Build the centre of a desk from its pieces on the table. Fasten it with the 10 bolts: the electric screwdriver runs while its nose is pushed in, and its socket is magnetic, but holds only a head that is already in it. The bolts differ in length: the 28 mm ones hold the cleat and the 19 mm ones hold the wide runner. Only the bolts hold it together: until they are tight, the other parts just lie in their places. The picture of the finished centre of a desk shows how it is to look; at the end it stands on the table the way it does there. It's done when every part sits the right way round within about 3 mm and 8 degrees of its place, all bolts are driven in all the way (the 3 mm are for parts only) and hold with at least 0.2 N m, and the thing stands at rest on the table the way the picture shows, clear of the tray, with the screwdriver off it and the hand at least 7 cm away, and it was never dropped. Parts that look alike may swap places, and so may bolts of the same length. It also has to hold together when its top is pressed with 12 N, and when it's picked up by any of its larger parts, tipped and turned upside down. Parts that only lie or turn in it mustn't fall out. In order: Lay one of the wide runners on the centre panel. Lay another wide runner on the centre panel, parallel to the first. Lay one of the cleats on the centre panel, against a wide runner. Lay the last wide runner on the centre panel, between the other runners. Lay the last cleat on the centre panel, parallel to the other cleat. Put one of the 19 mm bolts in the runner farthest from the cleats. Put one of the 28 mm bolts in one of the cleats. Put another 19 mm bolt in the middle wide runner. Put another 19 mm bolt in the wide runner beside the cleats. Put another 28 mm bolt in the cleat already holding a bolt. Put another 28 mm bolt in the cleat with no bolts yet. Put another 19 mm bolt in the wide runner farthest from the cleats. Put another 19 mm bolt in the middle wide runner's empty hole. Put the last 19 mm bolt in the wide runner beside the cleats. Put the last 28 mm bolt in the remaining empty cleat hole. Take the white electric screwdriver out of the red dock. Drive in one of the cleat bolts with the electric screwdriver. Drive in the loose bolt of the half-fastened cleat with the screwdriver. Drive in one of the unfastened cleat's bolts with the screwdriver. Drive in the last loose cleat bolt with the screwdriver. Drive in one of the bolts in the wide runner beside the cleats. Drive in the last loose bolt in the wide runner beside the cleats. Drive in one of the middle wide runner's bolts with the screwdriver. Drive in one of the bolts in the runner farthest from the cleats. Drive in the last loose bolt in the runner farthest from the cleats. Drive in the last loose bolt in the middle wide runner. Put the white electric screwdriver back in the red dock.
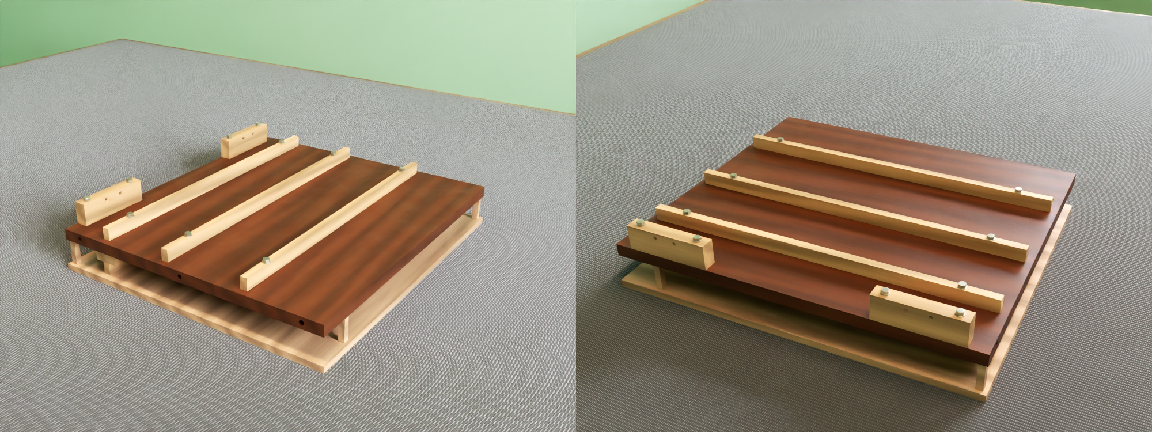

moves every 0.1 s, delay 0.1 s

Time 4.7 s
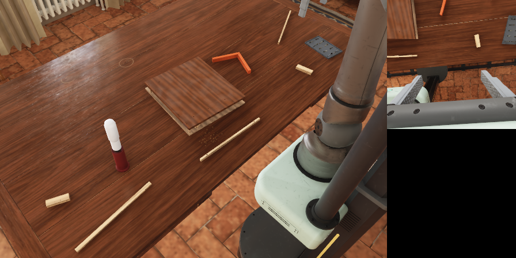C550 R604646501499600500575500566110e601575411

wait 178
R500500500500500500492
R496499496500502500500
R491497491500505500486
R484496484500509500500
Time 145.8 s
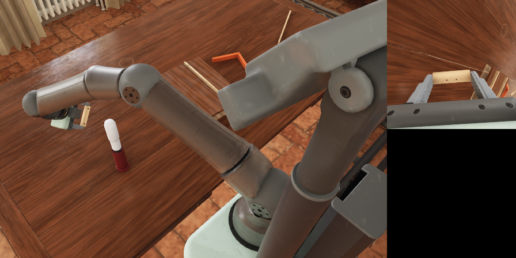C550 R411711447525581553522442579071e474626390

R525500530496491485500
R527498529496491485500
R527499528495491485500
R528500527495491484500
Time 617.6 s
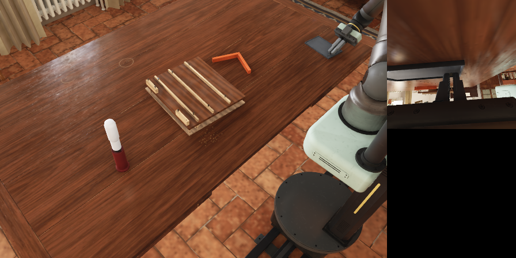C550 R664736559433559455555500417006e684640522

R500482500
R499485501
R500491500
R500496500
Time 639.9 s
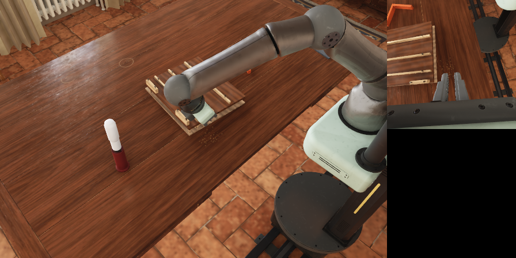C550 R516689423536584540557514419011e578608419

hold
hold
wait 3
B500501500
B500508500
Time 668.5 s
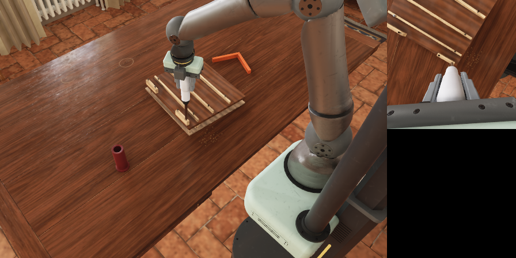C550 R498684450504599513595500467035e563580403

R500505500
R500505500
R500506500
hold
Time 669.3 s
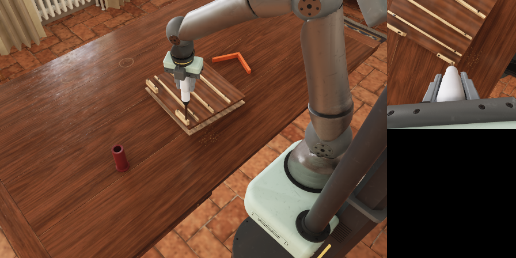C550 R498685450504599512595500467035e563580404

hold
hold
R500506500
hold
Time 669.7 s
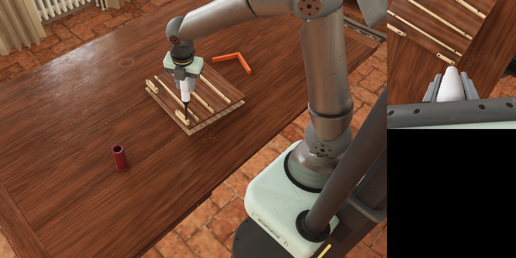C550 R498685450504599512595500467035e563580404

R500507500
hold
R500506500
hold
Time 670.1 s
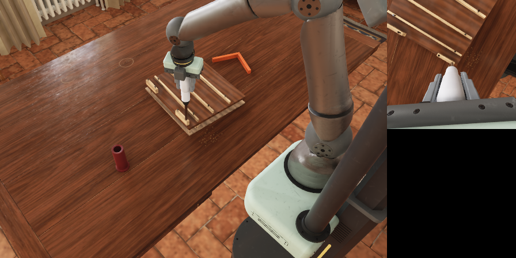C550 R498685450504599512595500467035e562580404

hold
hold
R500506500
hold
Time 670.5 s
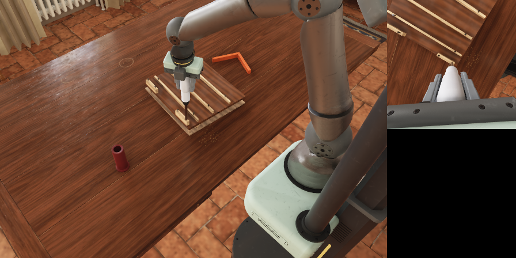C550 R498685450504599512595500467035e562580404

hold
hold
hold
hold
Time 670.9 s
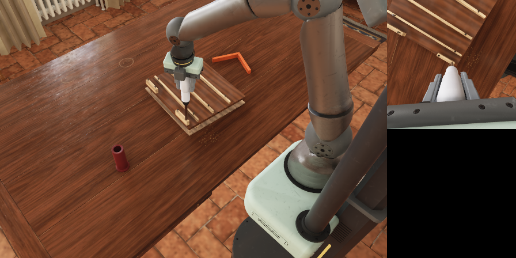C550 R498685450504599512595500467035e562580404

hold
hold
R500506500
hold
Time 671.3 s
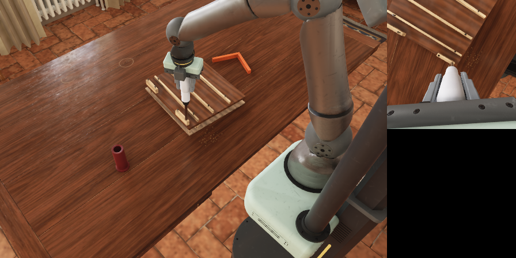C550 R498685450504599512595500467035e562580404

R500507500
hold
hold
R500506500
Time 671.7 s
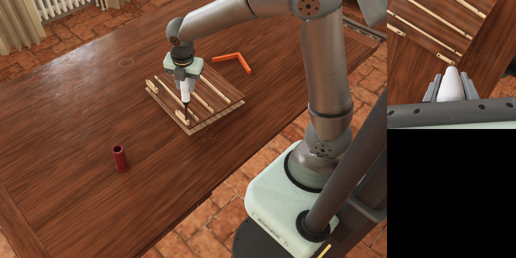C550 R498685450504599512595500467035e562580404

hold
hold
R501506500
hold
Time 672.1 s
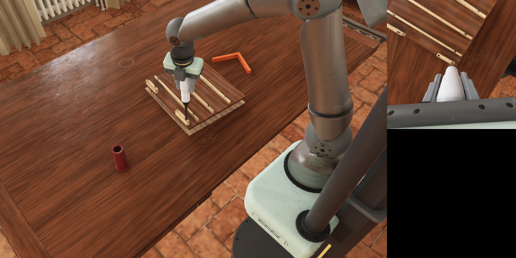C550 R498685450504599512595500467035e562580404

R500506500
hold
R500507500
hold
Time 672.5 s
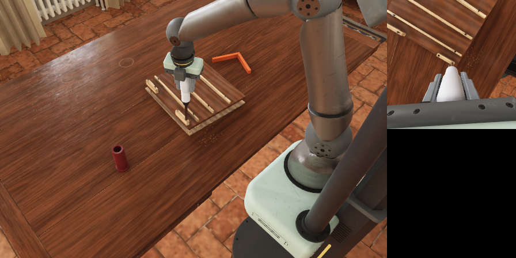C550 R498686450504599512595500467035e562580404

R500506500
hold
hold
hold
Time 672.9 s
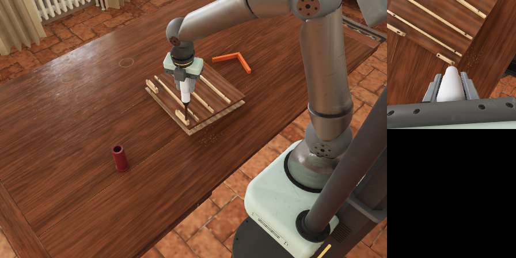C550 R498686450504599512595500467035e562580404

hold
R500506500
hold
hold
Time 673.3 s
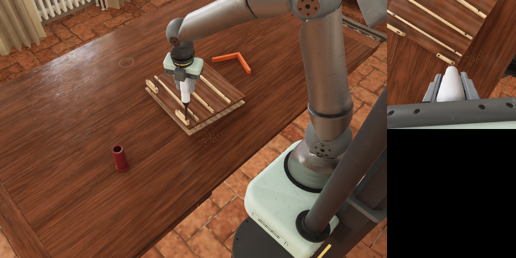C550 R498686450504599512595500467035e562580404

hold
hold
hold
R501506500
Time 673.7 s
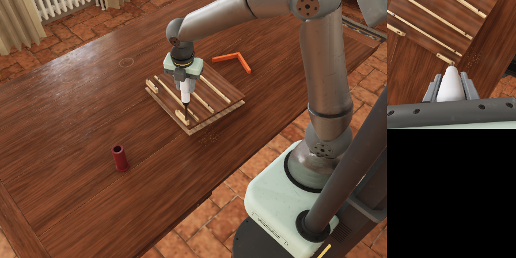C550 R498686450504599512595500467035e562580404

hold
hold
hold
hold
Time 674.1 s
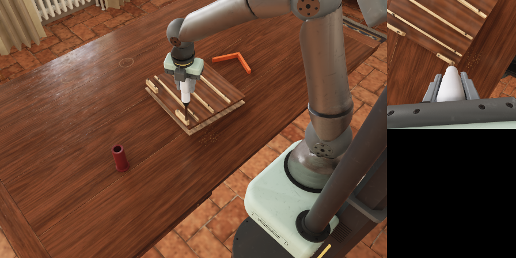C550 R498686450504599512595501468035e562580404

hold
R500506500
hold
hold
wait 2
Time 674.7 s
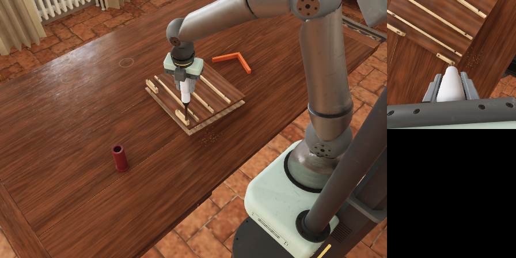C550 R498686450504599512595500467035e562580404

hold
hold
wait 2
Re494501495
hold
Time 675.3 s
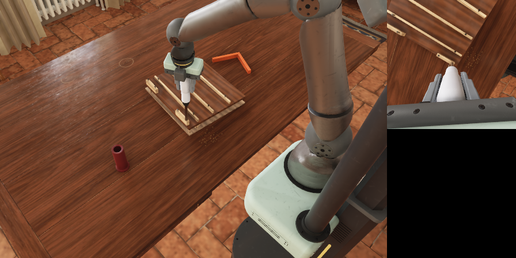C550 R498686450504599512595500467035e562580404

hold
hold
hold
hold
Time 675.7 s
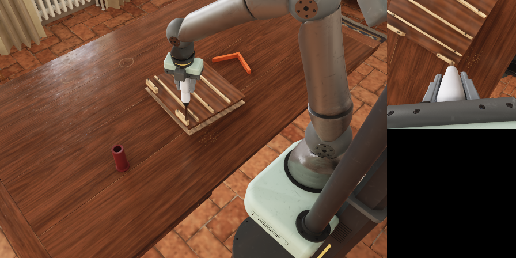C550 R498686450504599512595500467035e561580403

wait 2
R500504500
R501501500
R501498500
R501497500
R501497500
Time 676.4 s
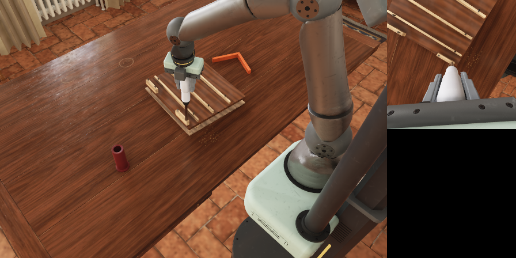C550 R498685450503599512595501467035e562580402

hold
R500496500
hold
R500499499
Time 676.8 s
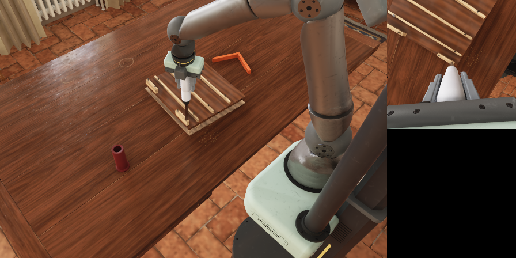C550 R498684450503599512595501467035e562580402

hold
hold
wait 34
R499496501
R499493502
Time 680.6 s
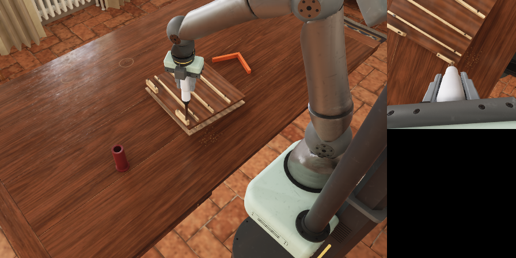C550 R498684450504599512595501467035e562580402

R496490507
R492488512
R489489517
R487491520
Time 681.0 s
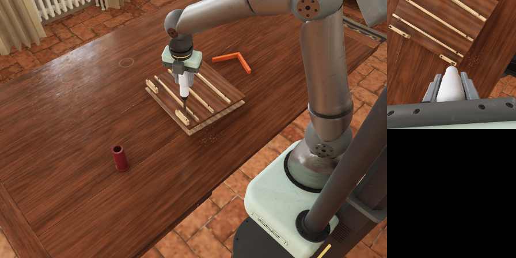C550 R496680454504599512595501467035e561581404

R488494517
R491498512
R494499508
R497499504
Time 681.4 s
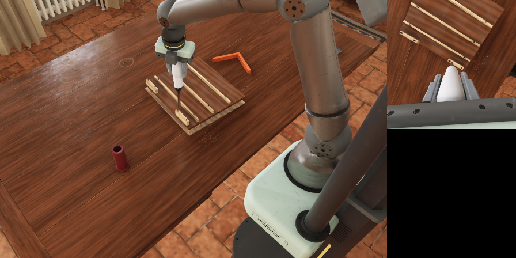C550 R491678460504599512595500467035e557583406

R499499501
R500499500
hold
hold
hold
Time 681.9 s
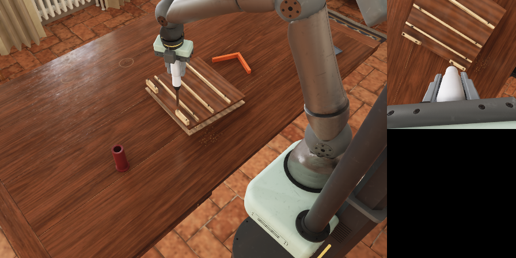C550 R491678461504599512595501467035e556583407

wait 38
R500500500
R499504500
R498507499
R499506499
R500505500
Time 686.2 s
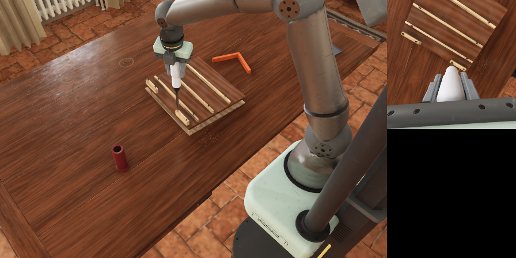C550 R490680461504599512595501467035e555584408

R500503500
R499501500
R500500499
hold
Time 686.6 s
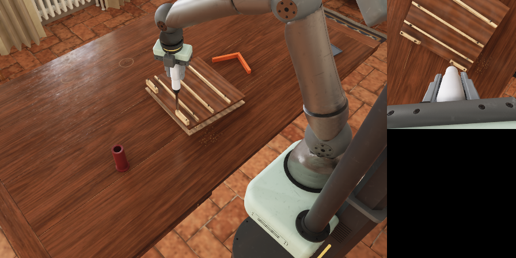C550 R490682461504599512595501467035e555584408

hold
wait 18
R501500500
hold
hold
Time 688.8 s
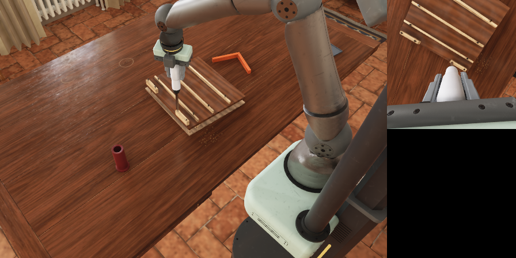C550 R490682461504599512595501467035e555584408

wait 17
R500501500
R500504500
R500506500
R500507499
